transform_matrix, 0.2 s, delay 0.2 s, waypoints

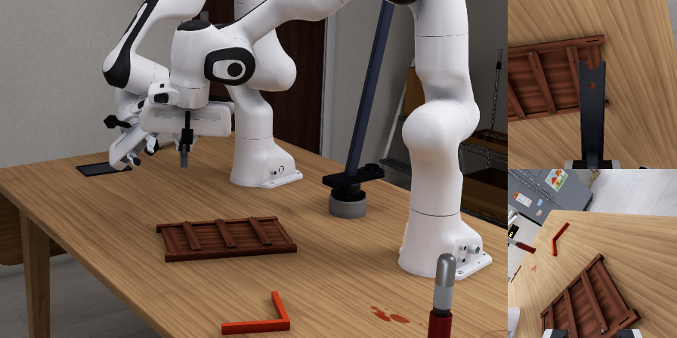R 495 -217 181, 30 85 -43, 50 -53 -69, 34. L 499 2 263, -1 -18 -98, 88 -47 8, 7. Camera 1359 1529 774, -54 -78 -31, -83 56 2
right matrix: 0.812 0.502 0.299 0.495 0.012 -0.526 0.850 -0.217 0.584 -0.687 -0.433 0.181; gripper: 0.034
left matrix: 0.478 0.878 -0.007 0.499 0.863 -0.471 -0.183 0.002 -0.164 0.082 -0.983 0.263; gripper: 0.007

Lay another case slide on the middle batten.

right matrix: 0.605 0.747 0.275 0.515 0.306 -0.537 0.786 -0.312 0.735 -0.392 -0.554 0.171
left matrix: 0.031 1.000 -0.005 0.492 0.986 -0.031 -0.163 -0.007 -0.164 0.001 -0.987 0.294; gripper: 0.000
